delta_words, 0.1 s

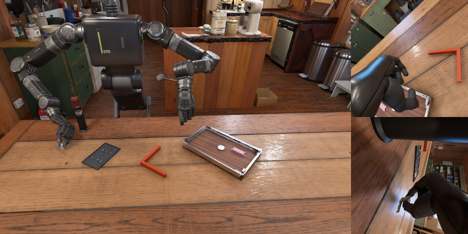R -530 630 740, -6 64 -77, 100 0 -8, 0, tips 16 37 124, 17 56 125, 6 45 63, -10 43 56, -22 42 51. L 27 495 730, 0 100 0, -5 0 100, 19, tips 17 -23 106, 17 -71 107, 6 -44 74, -10 -40 66, -21 -39 60. Base. Camera 658, 0 54 84, 100 0 0

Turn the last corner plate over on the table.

R right 1 down 3 away 3 tipaway 7 open 1t500504499i500496498m500500501r500499501l500500501 L right 0 tipaway 0t500500499i500500500m500500500r500500500l500500500 B500500500
